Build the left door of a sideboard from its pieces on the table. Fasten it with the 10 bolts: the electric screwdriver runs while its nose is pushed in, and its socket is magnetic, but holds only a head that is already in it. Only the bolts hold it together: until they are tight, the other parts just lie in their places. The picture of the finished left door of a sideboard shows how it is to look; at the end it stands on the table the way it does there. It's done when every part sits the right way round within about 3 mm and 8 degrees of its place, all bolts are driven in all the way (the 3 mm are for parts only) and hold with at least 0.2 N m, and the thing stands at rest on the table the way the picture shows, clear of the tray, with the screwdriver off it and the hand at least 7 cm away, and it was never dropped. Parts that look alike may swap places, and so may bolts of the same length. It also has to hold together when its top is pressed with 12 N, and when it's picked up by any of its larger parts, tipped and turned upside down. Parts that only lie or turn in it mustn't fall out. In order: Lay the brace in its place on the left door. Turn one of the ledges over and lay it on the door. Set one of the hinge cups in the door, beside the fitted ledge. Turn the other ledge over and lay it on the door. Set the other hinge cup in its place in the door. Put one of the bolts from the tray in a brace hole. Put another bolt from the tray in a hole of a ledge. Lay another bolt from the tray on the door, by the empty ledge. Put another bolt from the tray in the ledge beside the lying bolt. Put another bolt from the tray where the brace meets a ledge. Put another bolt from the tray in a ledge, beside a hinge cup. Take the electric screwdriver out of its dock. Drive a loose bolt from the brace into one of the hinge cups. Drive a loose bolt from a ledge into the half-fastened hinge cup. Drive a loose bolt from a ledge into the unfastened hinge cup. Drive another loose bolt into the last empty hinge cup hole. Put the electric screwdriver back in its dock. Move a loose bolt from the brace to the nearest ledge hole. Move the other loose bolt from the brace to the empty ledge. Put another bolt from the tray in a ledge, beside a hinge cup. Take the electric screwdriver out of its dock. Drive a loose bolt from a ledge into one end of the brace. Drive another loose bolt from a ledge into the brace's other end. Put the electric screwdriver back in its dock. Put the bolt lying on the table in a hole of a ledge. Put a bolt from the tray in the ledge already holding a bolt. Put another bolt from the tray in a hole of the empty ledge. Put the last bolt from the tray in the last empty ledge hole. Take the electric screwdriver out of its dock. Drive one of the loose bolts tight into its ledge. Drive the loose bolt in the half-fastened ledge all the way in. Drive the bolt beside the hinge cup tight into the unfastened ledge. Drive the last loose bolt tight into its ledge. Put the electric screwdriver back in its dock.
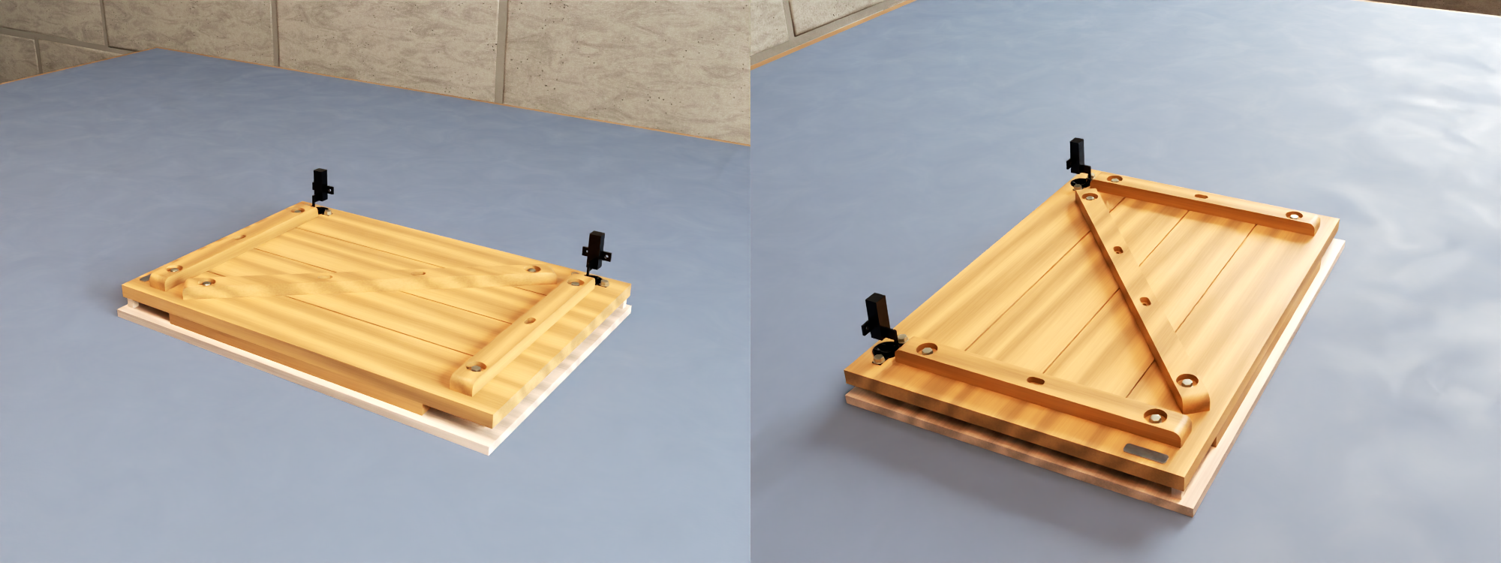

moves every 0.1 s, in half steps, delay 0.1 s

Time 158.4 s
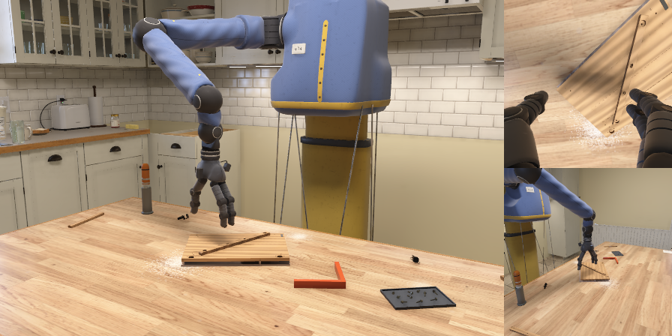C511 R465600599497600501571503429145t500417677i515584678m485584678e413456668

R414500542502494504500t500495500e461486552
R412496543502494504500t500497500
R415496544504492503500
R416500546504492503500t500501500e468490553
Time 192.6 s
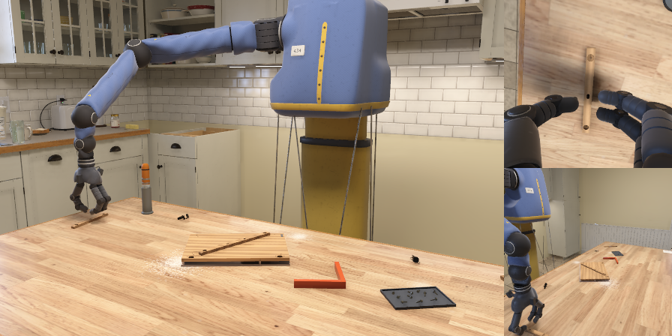C511 R347619665500600501592500461028t500474659i515525660m485525660e383467746

R503522501e505516482
R501516502
R501506502
hold
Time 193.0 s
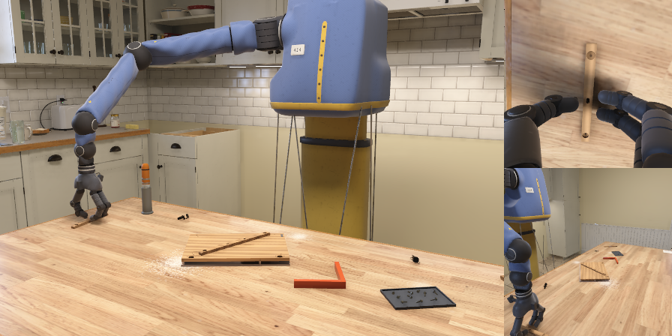C511 R347624664500600500592500461028t500474659i515525660m485525660e383469743

R503496501
hold
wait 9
Rt500504500i500496500m500495500
hold
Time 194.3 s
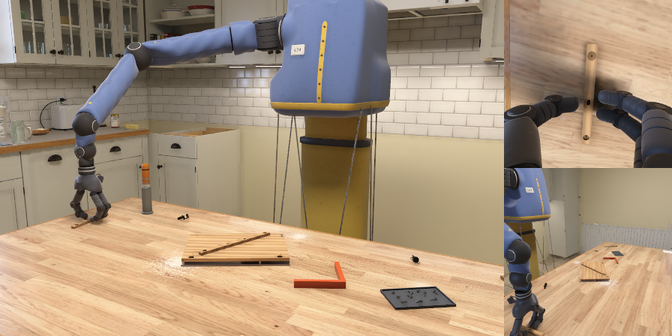C511 R347625665500600500592500461028t500474659i515525660m485525660e384470743

Rt500504500i500495500
Rt500503500i500495500m500495500
Rt500503500i500496500m500495500
Rt500503500i500496500m500495500
